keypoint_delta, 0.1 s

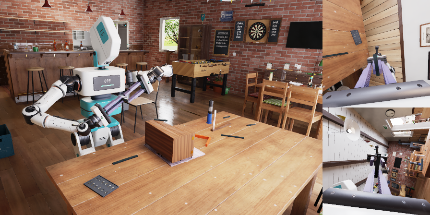R -224 343 1237, 65 -50 57, 37 87 33, 13. L -181 327 1232, -66 50 -56, -38 -87 -33, 36. Base. Camera 1457, 1 30 96, 100 -4 0

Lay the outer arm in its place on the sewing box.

R500500500503506502497494498 L493505495501499500501500500 B500500500
